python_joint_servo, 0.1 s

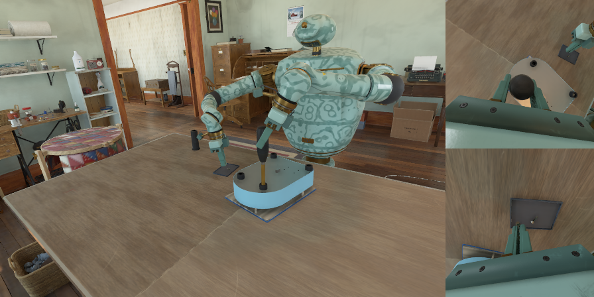R joints 77 49 -76 96 113 -100 -39, 509 -241 54, -6 16 -99, -91 -42 -1, 3. L joints 102 20 -78 65 123 -88 2, 653 46 253, 18 -45 -87, -93 -37 0, 37. Torso joints 253. Base. Camera 1301 439 535, -71 -61 -37, -63 78 -8
right.servo_j([1.340, 0.852, -1.323, 1.670, 1.978, -1.750, -0.684])
right.gripper.move(0.003)
left.servo_j([1.782, 0.342, -1.365, 1.136, 2.140, -1.544, 0.039])
left.gripper.move(0.037)
torso.move(0.253)
base.move(0.000, 0.000, 0.000)

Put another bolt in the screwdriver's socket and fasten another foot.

right.servo_j([1.387, 0.844, -1.331, 1.741, 1.954, -1.789, -0.636])
right.gripper.move(0.000)
left.servo_j([1.778, 0.339, -1.367, 1.132, 2.139, -1.544, 0.037])
left.gripper.move(0.027)
